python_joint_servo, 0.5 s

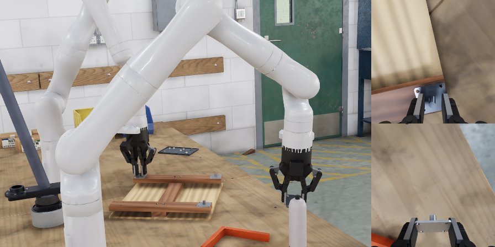R joints -11 45 -6 82 -4 54 69, 604 -359 93, 1 13 -99, 87 -49 -6, 37. L joints 21 27 -12 132 14 22 90, 323 181 65, 0 0 -100, -73 69 0, 21. Camera -76 -1509 584, 31 93 -21, 94 -33 -5
right.servo_j([-0.189, 0.779, -0.106, 1.435, -0.068, 0.940, 1.207])
right.gripper.move(0.037)
left.servo_j([0.360, 0.463, -0.201, 2.302, 0.240, 0.391, 1.568])
left.gripper.move(0.021)

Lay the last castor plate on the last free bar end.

right.servo_j([-0.360, 0.714, -0.345, 1.620, -0.285, 0.902, 1.476])
right.gripper.move(0.027)
left.servo_j([0.257, 0.335, -0.285, 2.244, 0.130, 0.564, 1.633])
